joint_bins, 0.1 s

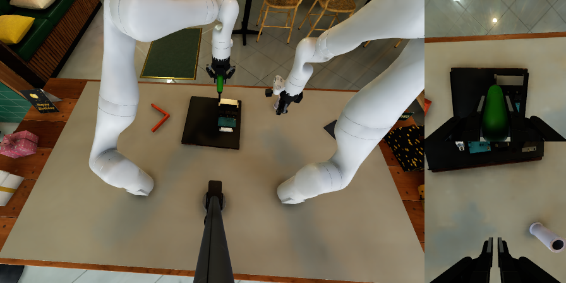R joints 13 21 9 117 -5 43 80, 418 -291 141, 0 0 -100, 99 -16 0, 8. L joints 31 42 -6 67 5 70 -35, 545 -1 193, 4 -1 -100, -4 -100 1, 31. Camera -97 3 805, 45 2 -89, 5 -100 0

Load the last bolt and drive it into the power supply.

128 128 128 128 128 128 128 27 128 128 128 129 128 126 128 65
